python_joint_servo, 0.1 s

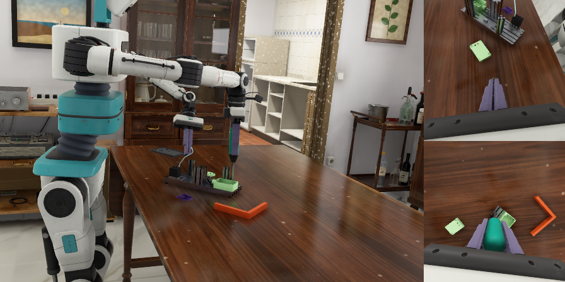R joints 85 -6 -93 49 -94 84 -124, 548 43 916, 3 0 -100, 0 -100 0, 37. L joints 60 77 -90 91 -60 57 -76, 389 348 823, 1 -54 -84, -95 -27 15, 2. Torso joints 408. Base. Camera 319 -1539 1292, 9 97 -21, 99 -8 7
right.servo_j([1.482, -0.102, -1.629, 0.862, -1.635, 1.464, -2.170])
right.gripper.move(0.037)
left.servo_j([1.048, 1.343, -1.564, 1.582, -1.049, 0.998, -1.326])
left.gripper.move(0.002)
torso.move(0.408)
base.move(0.000, 0.000, 0.000)

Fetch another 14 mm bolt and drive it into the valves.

right.servo_j([1.472, -0.103, -1.626, 0.852, -1.628, 1.462, -2.180])
right.gripper.move(0.000)
left.servo_j([1.042, 1.226, -1.524, 1.525, -1.005, 1.058, -1.472])
left.gripper.move(0.000)
